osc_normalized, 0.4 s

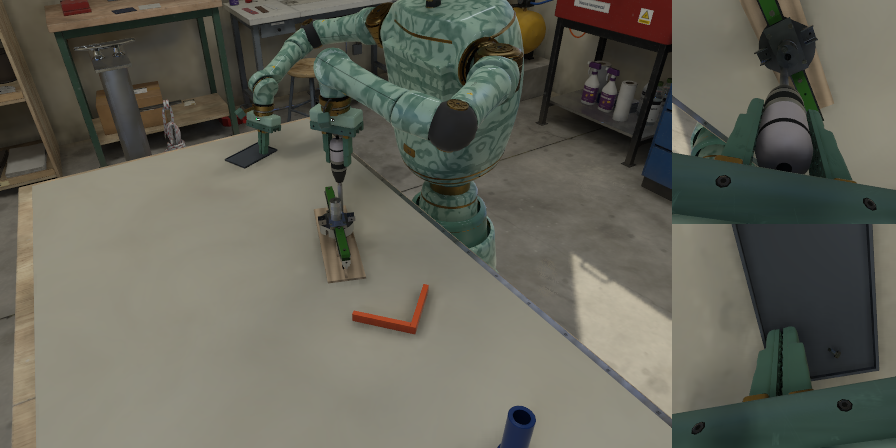R 477 -370 17, 16 8 -98, 43 -90 0, 2. L 455 157 216, -1 -1 -100, 57 -82 0, 36. Base. Camera 908 1126 779, -34 -75 -57, -90 44 -5

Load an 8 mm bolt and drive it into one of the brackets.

[0.000, 0.000, 0.000, 0.000, 0.000, 0.000, 1.00, 0.000, 0.000, 0.000, 0.000, -0.003, -0.004, 0.98, 0.000, 0.000, 0.000]
